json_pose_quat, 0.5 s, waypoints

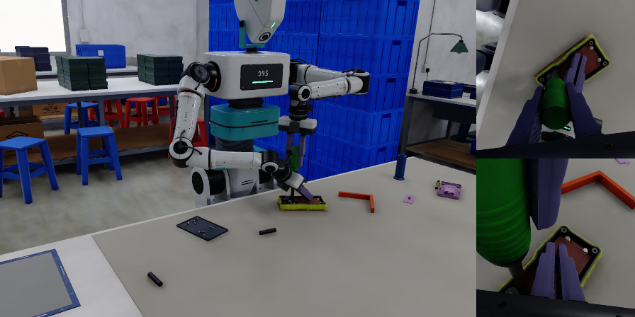R 389 52 799, 0 75 -66, 100 0 0, 4. L 351 7 930, 0 0 -100, 86 50 0, 32. Base. Camera 1413 -984 1401, -78 54 -31, 56 83 3
{"right": {"position": [0.389, 0.052, 0.799], "rotation": [0.291, -0.644, -0.644, -0.292], "gripper": 0.004}, "left": {"position": [0.351, 0.007, 0.930], "rotation": [0.001, -0.499, -0.867, 0.001], "gripper": 0.032}, "base": [0.000, 0.000, 0.000]}

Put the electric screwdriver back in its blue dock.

{"right": {"position": [0.389, 0.051, 0.795], "rotation": [0.290, -0.646, -0.645, -0.288], "gripper": 0.007}, "left": {"position": [0.350, 0.007, 0.935], "rotation": [0.000, -0.499, -0.867, 0.001], "gripper": 0.000}}
